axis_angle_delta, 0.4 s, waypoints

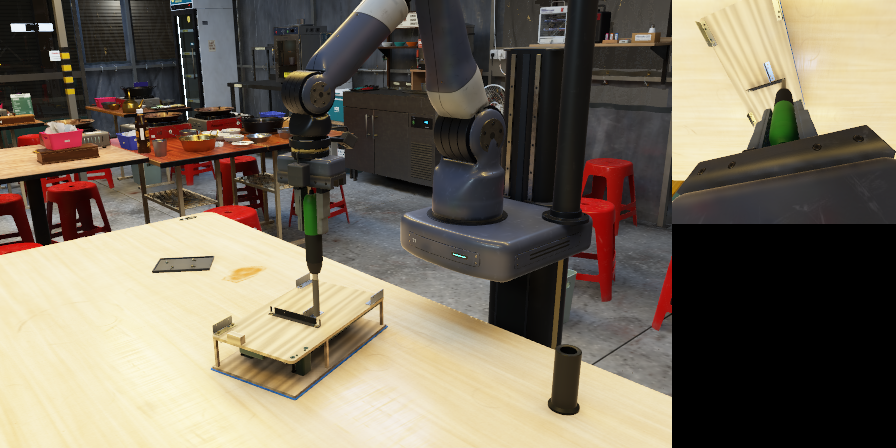R 435 -18 1023, 0 -1 -100, -32 95 -1, 30. Base. Camera 1016 822 1332, -57 -77 -29, -79 61 -3

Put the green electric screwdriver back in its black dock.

position: 0.2 -0.1 1.0; rotation: 0.50 -0.78 0.38 0.3; gripper: 0.0
base: 0.0 0.1 0.0
